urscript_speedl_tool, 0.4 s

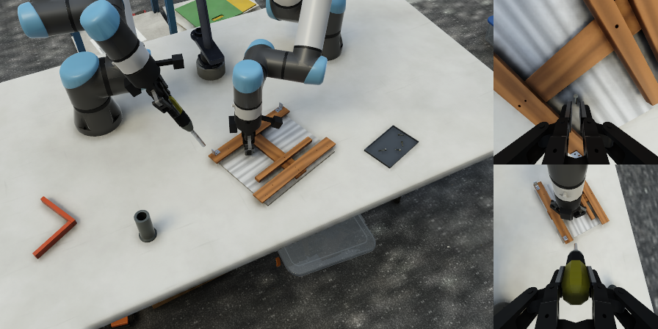R -197 803 826, 40 92 3, 24 -8 -97, 32. L -5 1035 887, 0 100 0, 8 0 -100, 11. Camera 1073, -1 78 62, 100 1 0

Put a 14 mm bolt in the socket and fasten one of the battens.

speedl(in_tool([0.000, 0.000, 0.000, 0.00, 0.00, 0.00]), a=5) # right
rq_move(189) # right
speedl(in_tool([0.000, 0.000, 0.014, 0.00, 0.00, 0.00]), a=5) # left
rq_move(222) # left
